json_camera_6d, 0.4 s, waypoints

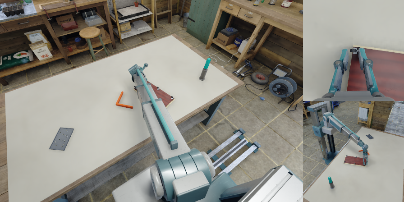R -61 -180 1228, 22 12 97, 85 46 -25, 24. Base. Camera 902, 0 -61 -79
{"arm": {"position": [-0.061, -0.180, 1.228], "rotation": [0.479, -0.878, -0.001, 0.849, 0.463, -0.254], "gripper": 0.024}, "base": [0.000, 0.000, 0.000]}

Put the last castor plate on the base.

{"arm": {"position": [-0.061, -0.182, 1.225], "rotation": [0.479, -0.878, -0.001, 0.849, 0.463, -0.254], "gripper": 0.030}, "base": [0.000, 0.000, 0.000]}
